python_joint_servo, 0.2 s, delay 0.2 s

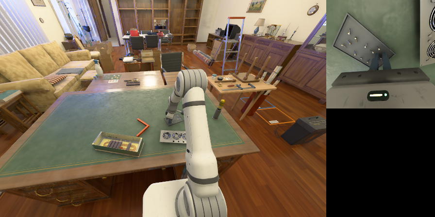R joints 1 42 102 7 35 -70, 614 7 16, 3 7 -100, -90 44 0, 10. Torso joints 430. Base. Camera 7 140 709, 74 -9 -66, -12 -99 0
arm.servo_j([0.013, 0.730, 1.772, 0.114, 0.616, -1.223])
arm.gripper.move(0.010)
torso.move(0.430)
base.move(0.000, 0.000, 0.000)

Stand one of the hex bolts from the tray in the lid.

arm.gripper.move(0.007)
